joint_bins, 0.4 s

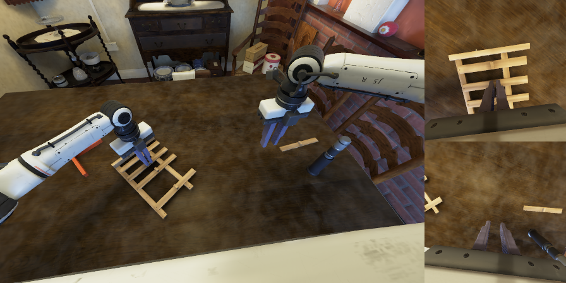R joints 90 52 -95 108 -92 85 49, 441 -239 168, 0 0 -100, 11 -99 0, 28. L joints 53 33 -63 82 59 -89 -95, 505 209 29, 0 -1 -100, 69 -73 1, 7. Torso joints 392. Base. Head -7 53. Camera 143 -10 593, 60 -8 -79, -13 -99 0

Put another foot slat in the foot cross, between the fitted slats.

127 132 128 125 127 127 122 56 128 128 128 128 128 128 128 43 128 128 128 128 128 128
